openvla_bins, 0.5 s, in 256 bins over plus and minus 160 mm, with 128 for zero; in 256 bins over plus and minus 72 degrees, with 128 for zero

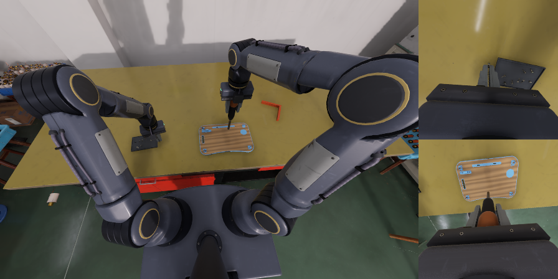R 98 -127 588, 0 51 86, 100 -7 5, 34. L -278 -3 771, 0 51 86, -95 28 -17, 3. Base. Camera 718, 0 -51 -86

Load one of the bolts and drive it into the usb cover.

128 128 128 128 128 128 56 205 124 122 112 112 76 12 128 128 128
